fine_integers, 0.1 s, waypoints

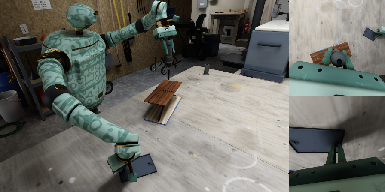R 519 -450 23, -31 22 -93, -58 -81 0, 7. L 619 12 372, 31 -26 -91, -64 -77 0, 31. Base. Camera 782 -847 601, -30 82 -48, 95 31 -6
51926,-45006,2305,-28353,9083,5556,744,61939,1196,37166,27708,-9950,5834,3110,0,0,0

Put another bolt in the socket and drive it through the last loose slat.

51954,-44959,1983,-28414,9097,5407,1660,61881,1221,37239,27652,-9997,5799,0,-12,4,1
